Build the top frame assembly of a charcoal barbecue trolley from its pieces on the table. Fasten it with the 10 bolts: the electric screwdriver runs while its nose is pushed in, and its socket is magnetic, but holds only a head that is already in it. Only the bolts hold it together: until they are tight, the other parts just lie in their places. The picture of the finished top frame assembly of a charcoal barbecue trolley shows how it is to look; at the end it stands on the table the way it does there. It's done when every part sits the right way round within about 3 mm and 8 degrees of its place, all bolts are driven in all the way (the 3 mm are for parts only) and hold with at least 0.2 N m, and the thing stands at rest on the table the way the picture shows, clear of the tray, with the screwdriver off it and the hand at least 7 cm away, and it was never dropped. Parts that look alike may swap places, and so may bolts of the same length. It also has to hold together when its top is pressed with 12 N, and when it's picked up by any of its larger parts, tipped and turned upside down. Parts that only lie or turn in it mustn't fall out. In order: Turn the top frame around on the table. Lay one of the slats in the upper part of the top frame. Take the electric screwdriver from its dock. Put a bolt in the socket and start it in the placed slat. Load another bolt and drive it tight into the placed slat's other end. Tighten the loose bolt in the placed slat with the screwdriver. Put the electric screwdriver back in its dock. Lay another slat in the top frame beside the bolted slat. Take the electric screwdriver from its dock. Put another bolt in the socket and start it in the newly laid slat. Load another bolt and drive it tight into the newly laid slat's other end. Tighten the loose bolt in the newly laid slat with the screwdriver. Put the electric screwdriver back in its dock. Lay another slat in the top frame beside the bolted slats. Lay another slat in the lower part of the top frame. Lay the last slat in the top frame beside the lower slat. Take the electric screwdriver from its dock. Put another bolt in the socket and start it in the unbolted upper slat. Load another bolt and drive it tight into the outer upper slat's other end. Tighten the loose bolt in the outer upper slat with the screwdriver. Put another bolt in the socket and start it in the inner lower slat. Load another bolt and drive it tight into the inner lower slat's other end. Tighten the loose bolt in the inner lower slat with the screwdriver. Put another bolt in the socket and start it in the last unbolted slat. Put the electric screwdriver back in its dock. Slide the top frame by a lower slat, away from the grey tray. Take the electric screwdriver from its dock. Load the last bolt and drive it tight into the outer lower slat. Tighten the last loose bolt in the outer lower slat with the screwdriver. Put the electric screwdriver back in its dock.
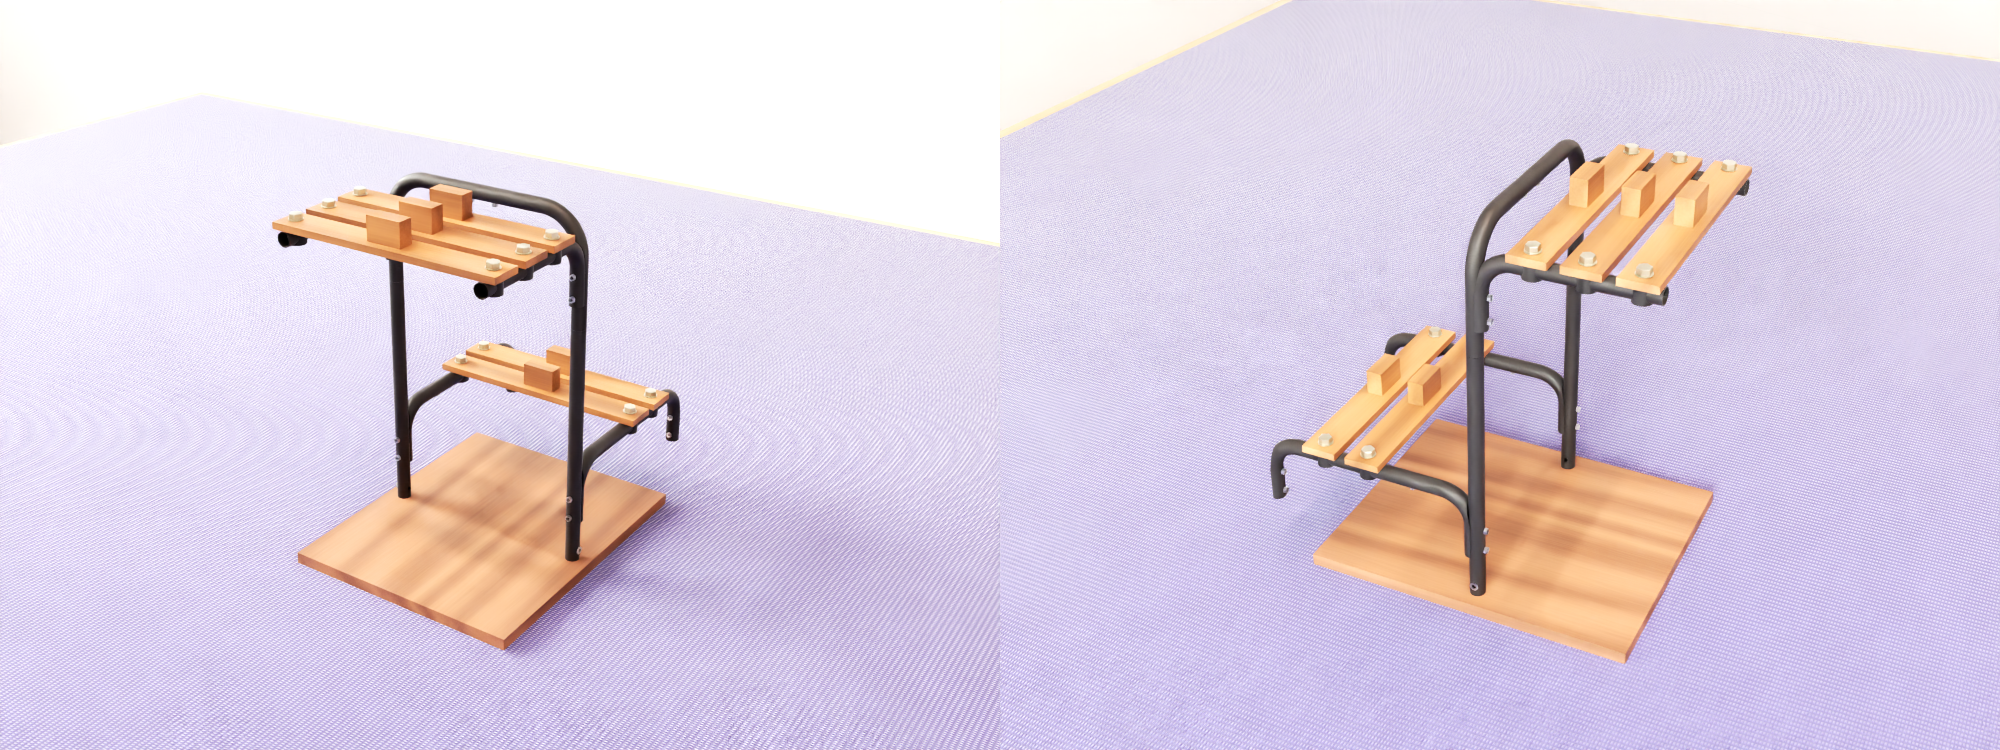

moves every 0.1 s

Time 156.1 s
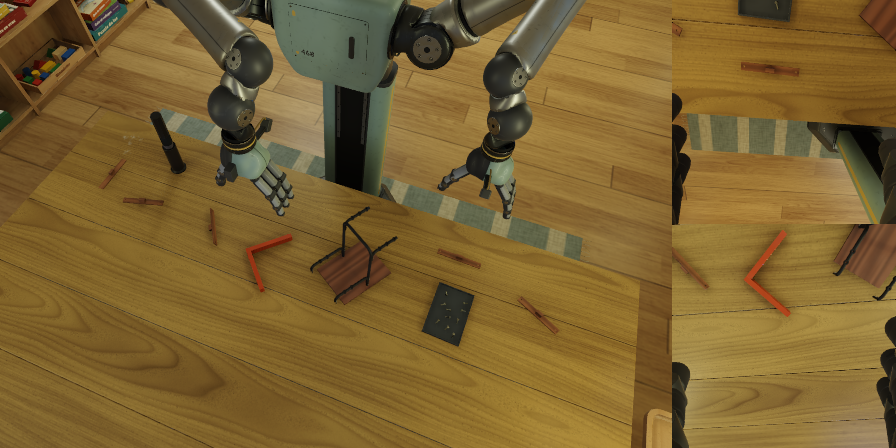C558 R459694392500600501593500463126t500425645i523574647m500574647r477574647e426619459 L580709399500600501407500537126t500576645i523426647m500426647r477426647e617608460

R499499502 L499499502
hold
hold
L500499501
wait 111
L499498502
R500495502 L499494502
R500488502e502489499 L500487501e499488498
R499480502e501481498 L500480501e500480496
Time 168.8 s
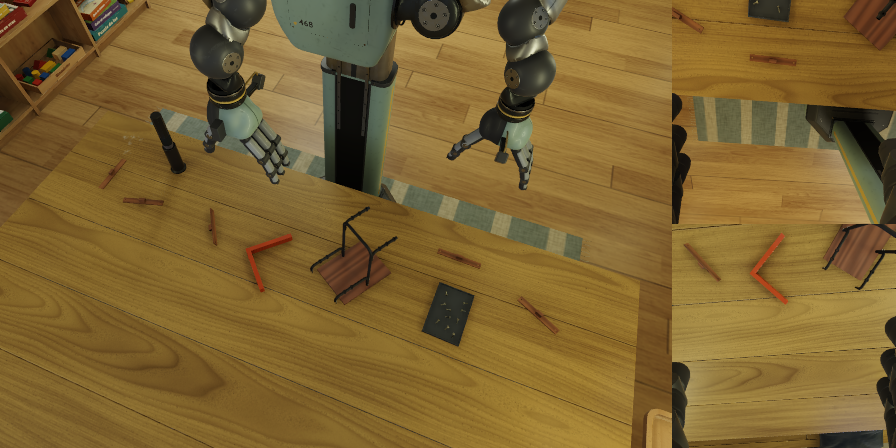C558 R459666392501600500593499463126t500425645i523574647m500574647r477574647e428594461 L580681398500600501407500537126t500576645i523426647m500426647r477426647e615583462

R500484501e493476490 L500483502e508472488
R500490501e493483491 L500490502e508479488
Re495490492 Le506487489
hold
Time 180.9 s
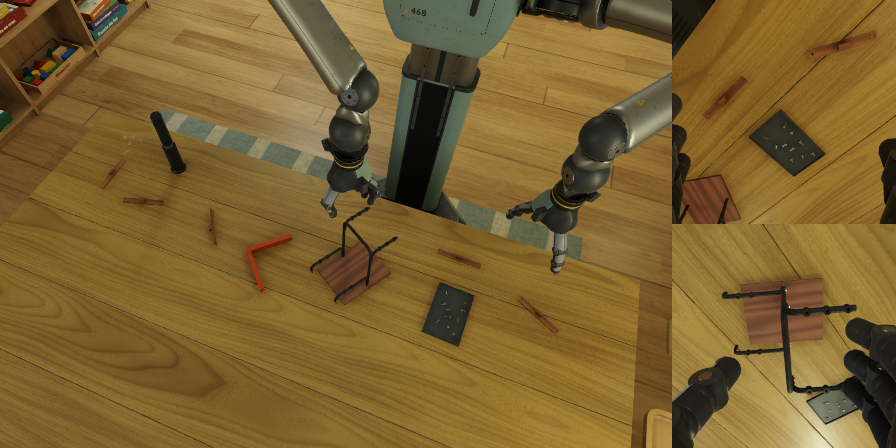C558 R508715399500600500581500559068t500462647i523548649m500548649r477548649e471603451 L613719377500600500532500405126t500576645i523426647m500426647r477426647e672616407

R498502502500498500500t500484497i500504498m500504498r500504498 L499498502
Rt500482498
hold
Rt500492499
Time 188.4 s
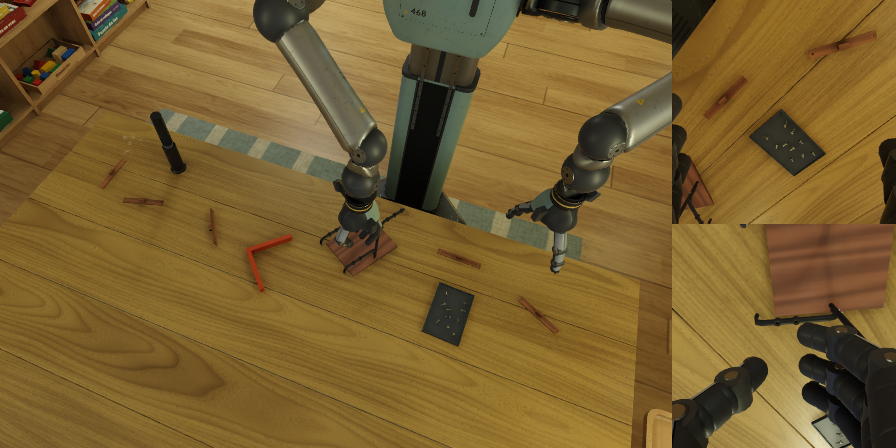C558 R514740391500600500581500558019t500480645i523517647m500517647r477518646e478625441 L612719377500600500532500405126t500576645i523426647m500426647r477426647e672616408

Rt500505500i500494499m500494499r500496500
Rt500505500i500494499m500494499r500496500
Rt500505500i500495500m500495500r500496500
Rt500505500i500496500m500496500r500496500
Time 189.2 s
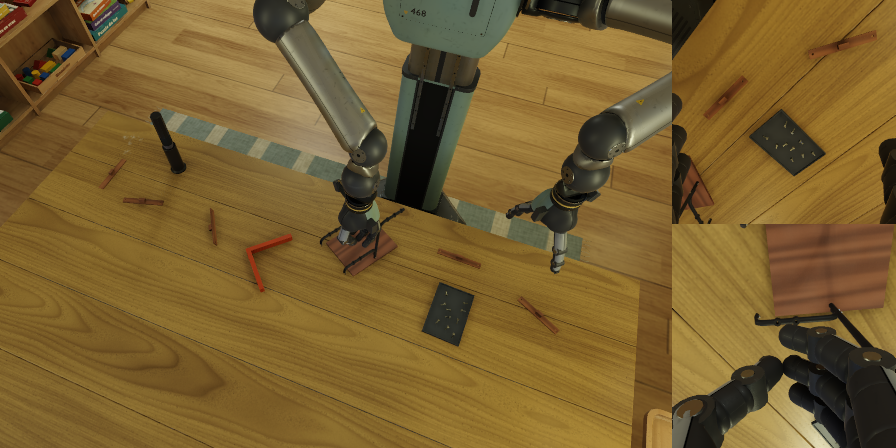C558 R514740391500600500581500558000t500491645i523506647m500506647r477509647e478625441 L612719377500600500532500405126t500576645i523426647m500426647r477426647e672616408

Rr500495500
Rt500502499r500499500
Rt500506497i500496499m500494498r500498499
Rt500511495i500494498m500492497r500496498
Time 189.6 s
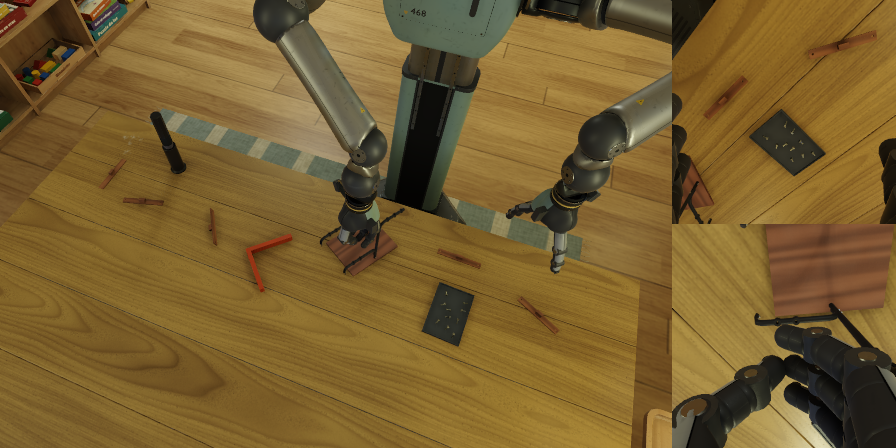C558 R514740391500600500581500558000t500493645i523503646m500506647r477505646e478625441 L612719377500600500532500405126t500576645i523426647m500426647r477426647e672616408

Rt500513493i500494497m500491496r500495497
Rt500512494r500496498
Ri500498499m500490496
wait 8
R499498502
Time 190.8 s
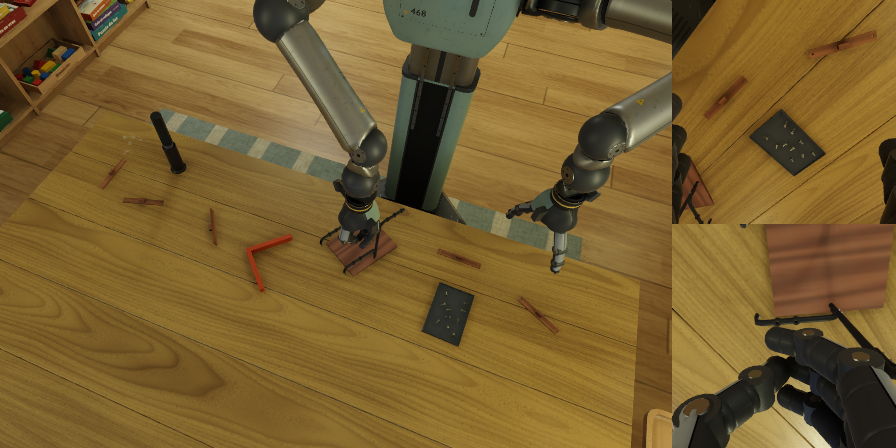C558 R514740391500600500581500558000t500495644i523498644m500508648r477501644e478625441 L612719377500600500532500405126t500576645i523426647m500426647r477426647e672616408

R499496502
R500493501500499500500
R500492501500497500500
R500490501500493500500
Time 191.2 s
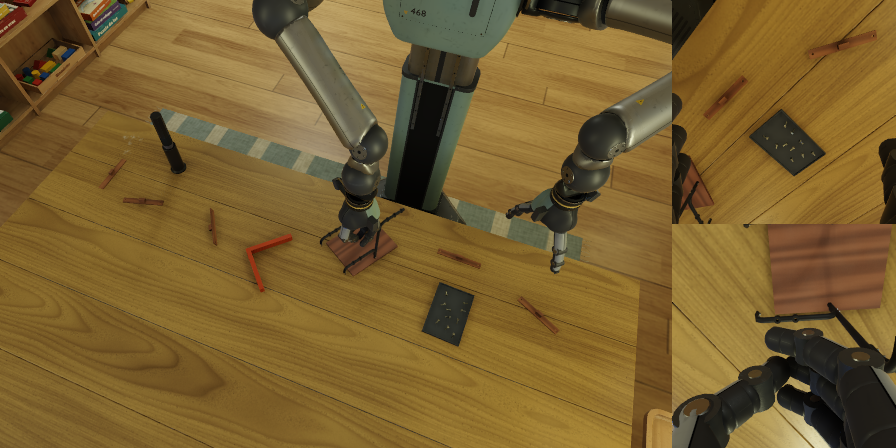C558 R515738391500600500579500561000t500495644i523498644m500508648r477501644e478624441 L612719377500600500532500405126t500576645i523426647m500426647r477426647e672616408

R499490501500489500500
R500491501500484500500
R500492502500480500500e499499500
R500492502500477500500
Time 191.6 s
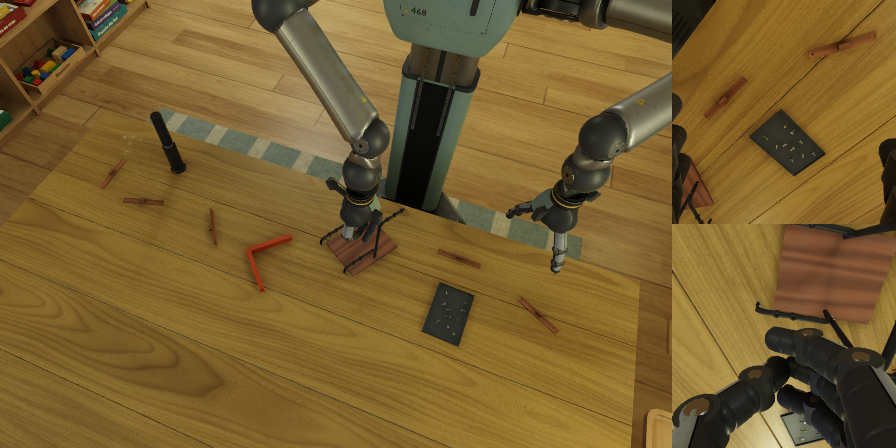C558 R515734391500600501561500579000t500495644i523498644m500508648r477501644e478621442 L613719377500600500532500405126t500576645i523426647m500426647r477426647e672616407

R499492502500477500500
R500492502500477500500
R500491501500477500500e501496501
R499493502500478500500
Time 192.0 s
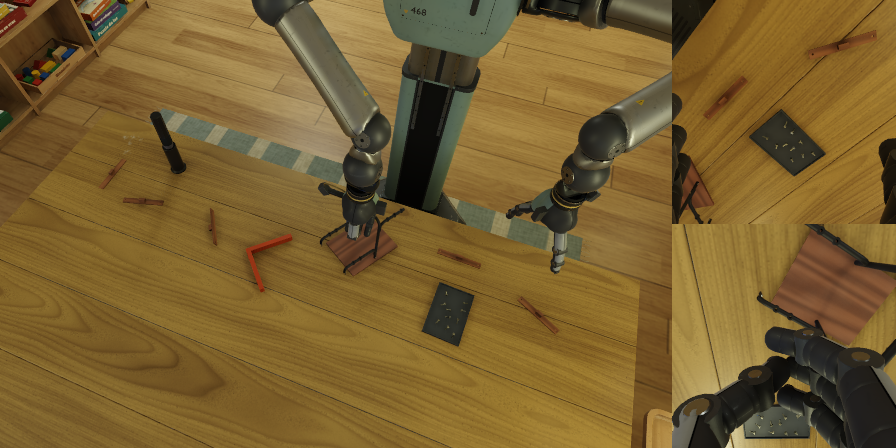C558 R515731391500600501530499595000t500495644i523498644m500508648r477501644e478618442 L613719377500600500532500405126t500576645i523426647m500426647r477426647e672616407

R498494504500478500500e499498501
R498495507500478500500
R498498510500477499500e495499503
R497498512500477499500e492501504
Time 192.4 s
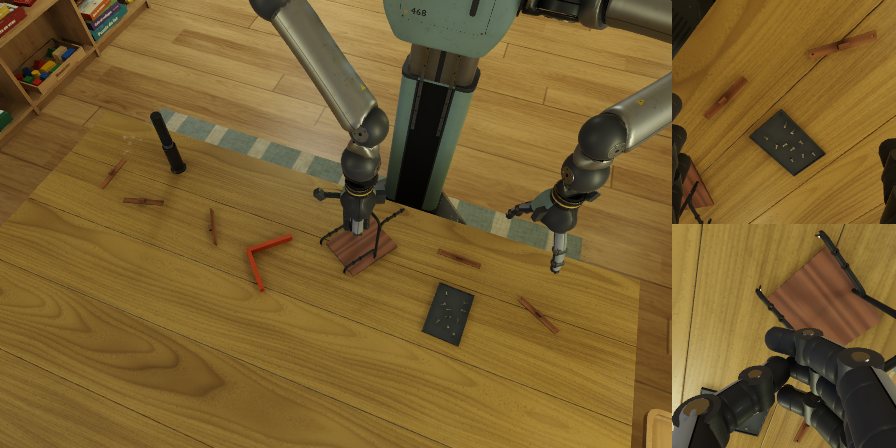C558 R514730394500600501497499600000t500495644i523498644m500508648r477501644e476616443 L613719377500600500532500405126t500576645i523426647m500426647r477426647e672616407

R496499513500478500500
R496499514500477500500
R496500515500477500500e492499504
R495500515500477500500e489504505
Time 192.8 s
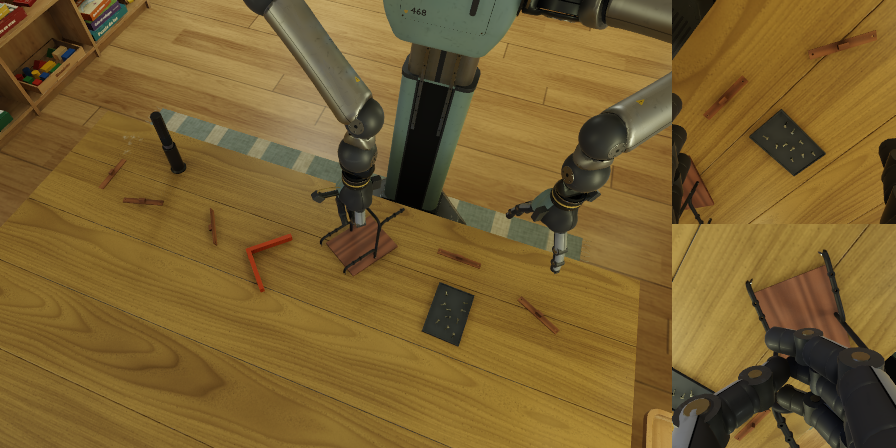C558 R512730399500600501463499593000t500495644i523498644m500508648r477501644e473615446 L613719377500600500532500405126t500576645i523426647m500426647r477426647e672616407

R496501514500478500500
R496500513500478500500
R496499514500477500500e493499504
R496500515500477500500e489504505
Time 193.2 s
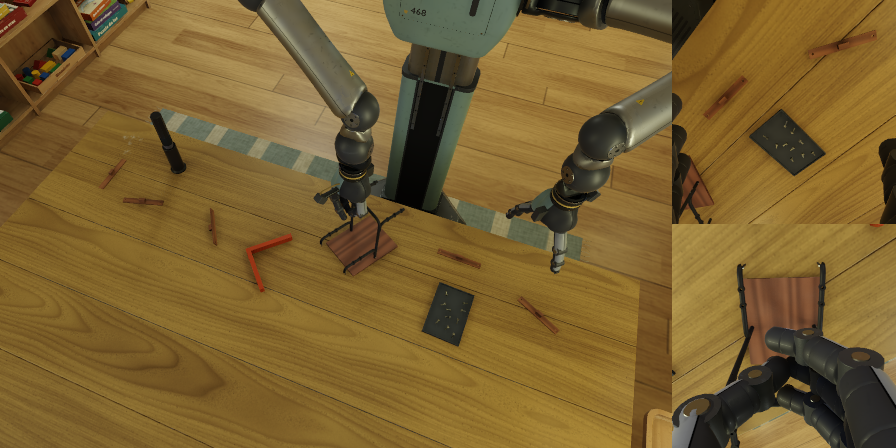C558 R511730405500600500434499575000t500495644i523498644m500508648r477501644e469614448 L613719377500600500532500405126t500576645i523426647m500426647r477426647e672616407

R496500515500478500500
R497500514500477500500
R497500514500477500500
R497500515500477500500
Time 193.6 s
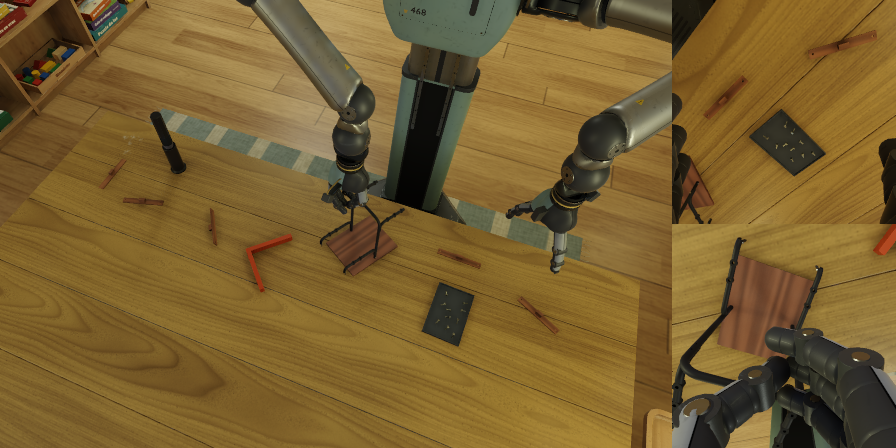C558 R509730410499600500413499549000t500495644i523498644m500508648r477501644e466613450 L612719377500600500531500405126t500576645i523426647m500426647r477426647e672616407

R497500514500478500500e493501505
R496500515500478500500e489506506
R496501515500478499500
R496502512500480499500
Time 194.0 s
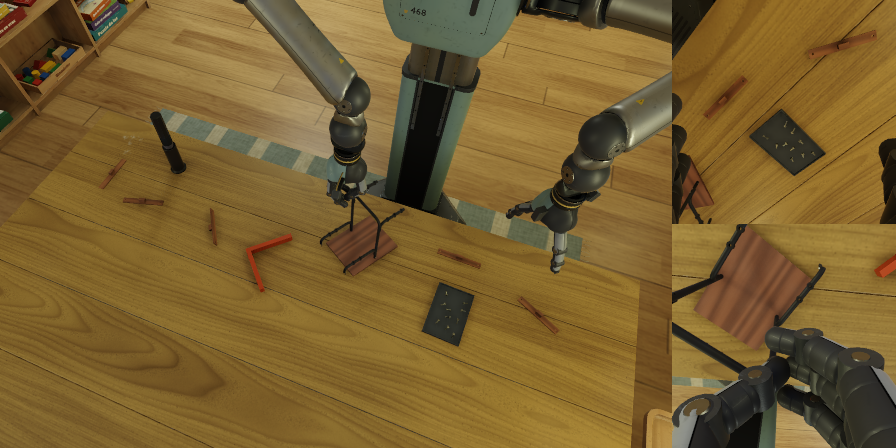C558 R508731416500600500402500517000t500495644i523498644m500508648r477501644e463613453 L612719377500600500532500405126t500576645i523426647m500426647r477426647e672616407

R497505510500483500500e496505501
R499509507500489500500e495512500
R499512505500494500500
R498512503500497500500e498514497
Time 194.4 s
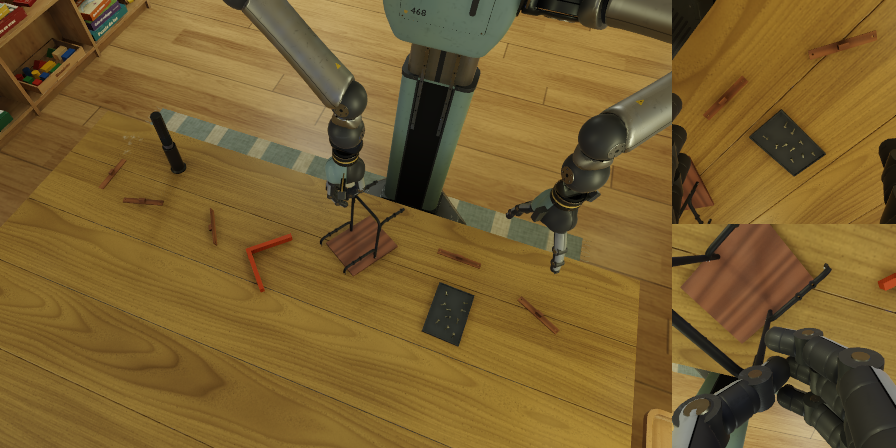C558 R507735418500600500400500502000t500495644i523498644m500508648r477501644e461617453 L613719377500600500532500405126t500576645i523426647m500426647r477426647e672616407

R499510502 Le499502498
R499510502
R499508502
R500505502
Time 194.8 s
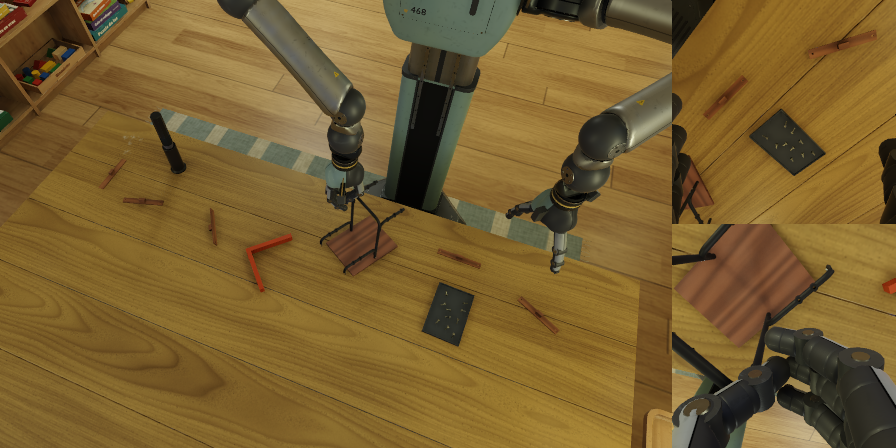C558 R507739418500600500400500502000t500495644i523498644m500508648r477501644e460620452 L612719377500600500532500405126t500576645i523426647m500426647r477426647e672616407

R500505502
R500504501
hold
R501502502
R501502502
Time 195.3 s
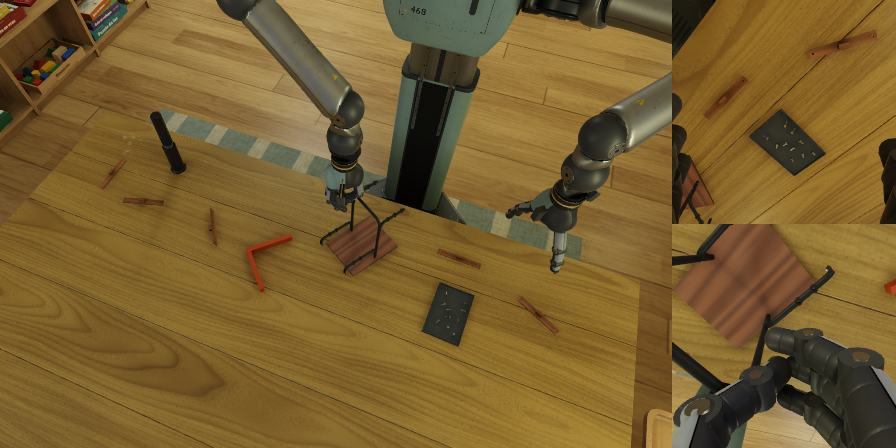C558 R507740418500600500400500502000t500496643i523498644m500508648r477501644e460621452 L612719377500600500532500405126t500576645i523426647m500426647r477426647e672616407

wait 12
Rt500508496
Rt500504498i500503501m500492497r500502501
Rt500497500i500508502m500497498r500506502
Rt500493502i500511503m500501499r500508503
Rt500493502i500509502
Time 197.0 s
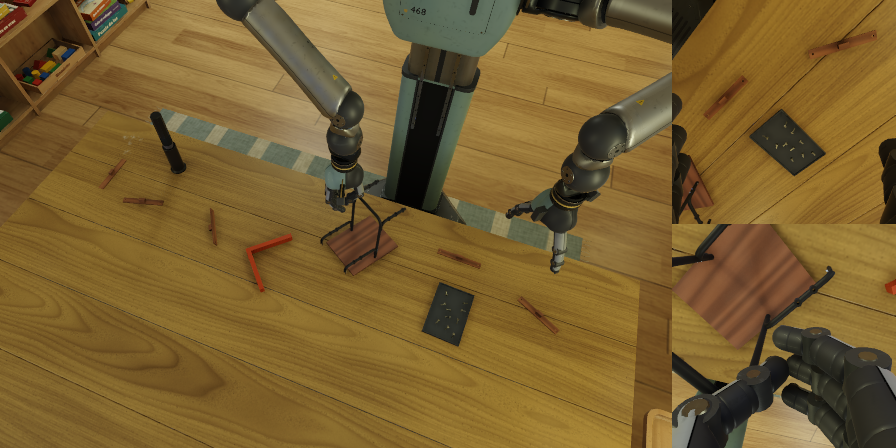C558 R507740418501600500400501502000t500493644i523504646m500509647r477506646e460622452 L612719377500600500532500405126t500576645i523426647m500426647r477426647e672616407

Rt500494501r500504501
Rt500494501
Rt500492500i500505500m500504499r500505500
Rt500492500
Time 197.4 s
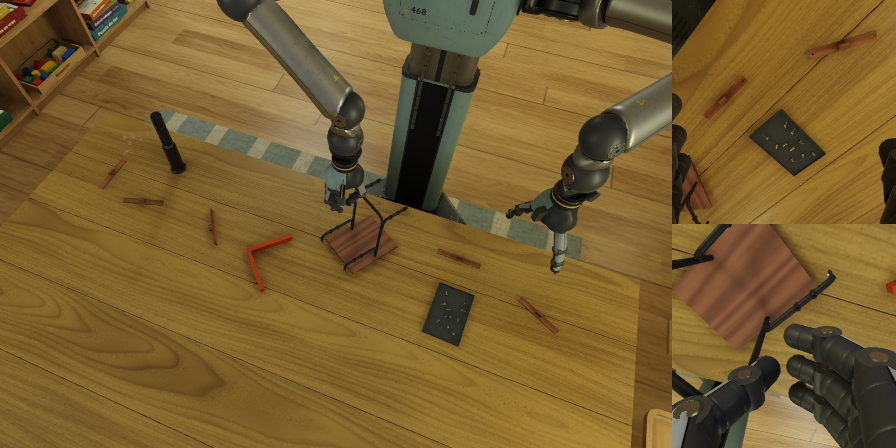C558 R507741418500600500400500502005t500487645i523510647m500510647r477510646e460622452 L612719377500600500532500405126t500576645i523426647m500426647r477426647e672616407

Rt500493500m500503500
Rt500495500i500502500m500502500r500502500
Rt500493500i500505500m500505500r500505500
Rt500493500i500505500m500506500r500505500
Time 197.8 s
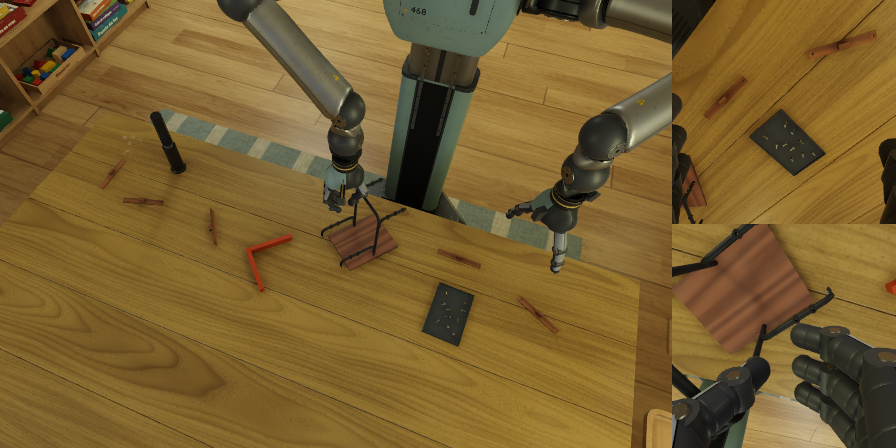C558 R507741418500600500400500502016t500481645i523514646m500514646r477514647e460622452 L612719377500600500532500405126t500576645i523426647m500426647r477426647e672616407

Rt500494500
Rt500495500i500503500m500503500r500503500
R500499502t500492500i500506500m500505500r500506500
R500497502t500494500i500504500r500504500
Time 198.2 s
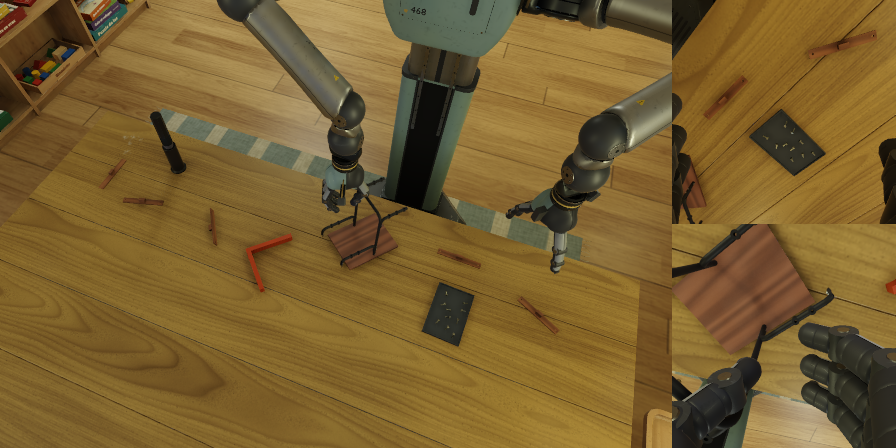C558 R508741418500600500400500502028t500474645i523520647m500519646r477520647e460622452 L612719377500600500532500405126t500576645i523426647m500426647r477426647e672616407

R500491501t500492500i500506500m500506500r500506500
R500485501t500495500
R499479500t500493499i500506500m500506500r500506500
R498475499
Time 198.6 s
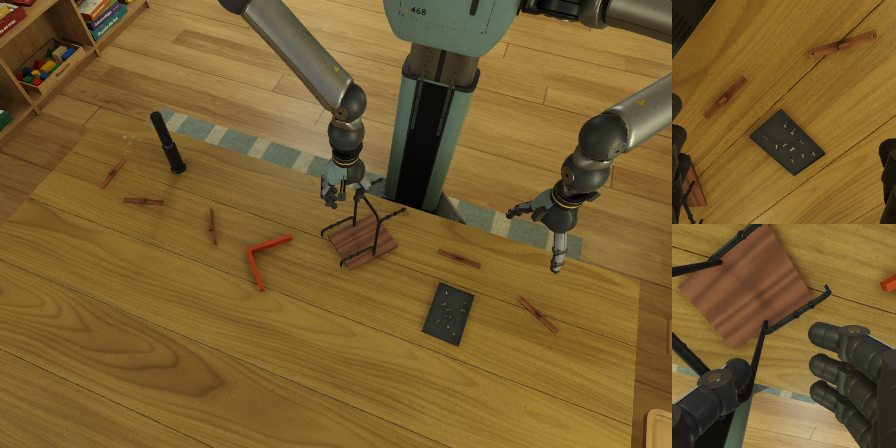C558 R508735418500600500400500502040t500467645i523526647m500526646r477526647e460618453 L612719377500600500532500405126t500576645i523426647m500426647r477426647e672616407

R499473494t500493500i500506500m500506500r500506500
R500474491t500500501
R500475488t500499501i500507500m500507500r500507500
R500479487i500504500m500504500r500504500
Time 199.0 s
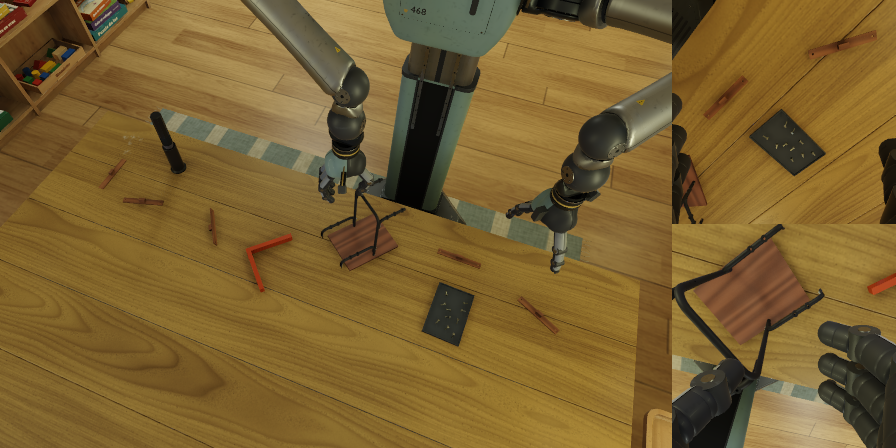C558 R508724414500600500400500502051t500464645i523532647m500532646r477532647e460611455 L612719377500600500532500405126t500576645i523426647m500426647r477426647e672616407

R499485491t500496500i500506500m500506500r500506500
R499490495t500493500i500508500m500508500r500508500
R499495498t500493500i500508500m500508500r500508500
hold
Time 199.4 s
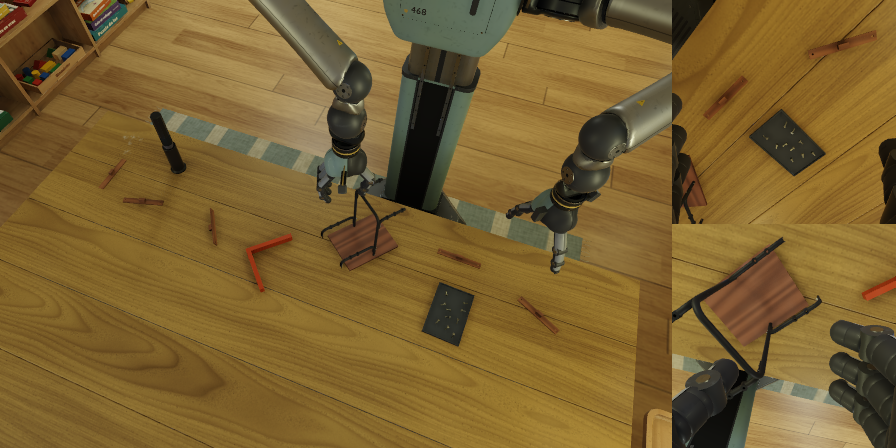C558 R507719411500600500400500502064t500458645i523540647m500540646r477540647e461609455 L612719377500600500532500405126t500576645i523426647m500426647r477426647e672616407

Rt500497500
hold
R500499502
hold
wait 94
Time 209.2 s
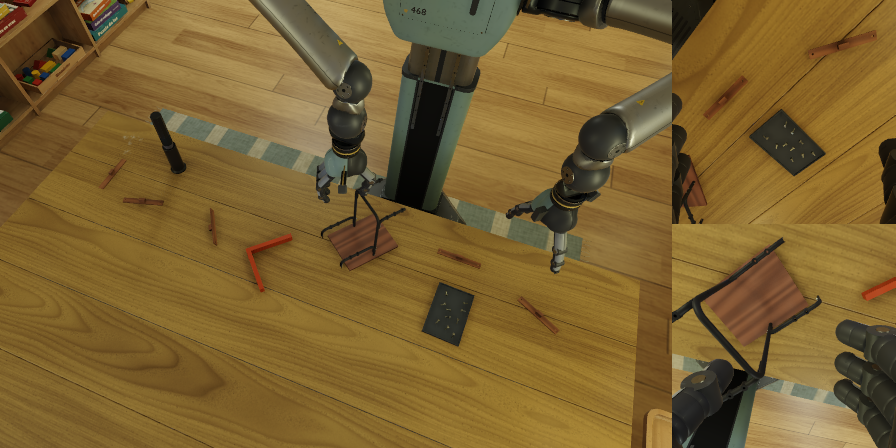C558 R508719411500600500400500502069t500456645i523542647m500542646r477542647e461609455 L612719377500600500532500405126t500576645i523426647m500426647r477426647e672616407

R499500501500501500500
R500500502500504500500
R501499503500508500500e502499499
R501499504500515500500
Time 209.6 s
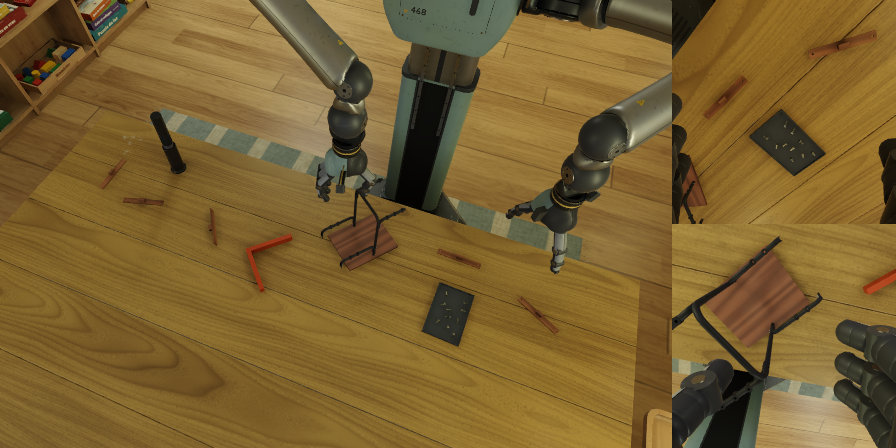C558 R508719411500600500401500511069t500456645i523542647m500542646r477542647e462609455 L612719377500600500532500405126t500576645i523426647m500426647r477426647e672616407

R502499504500522500500
R503499505500527500500
R503500505500530500500
R504500505500532500500
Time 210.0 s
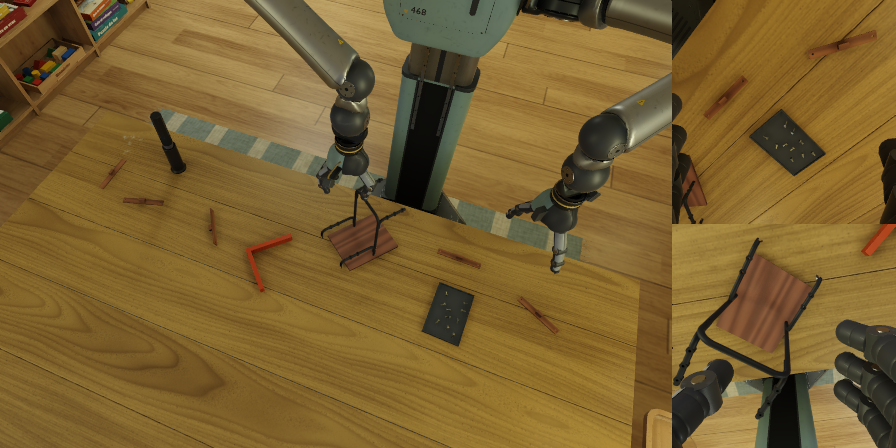C558 R509719413500600501414500550069t500456645i523542647m500542646r477542647e460611455 L612719377500600500532500405126t500576645i523426647m500426647r477426647e672616407

R504500506500531500500
R504499506500531500500
R503499506500531500500e499504499
R504499506500532500500
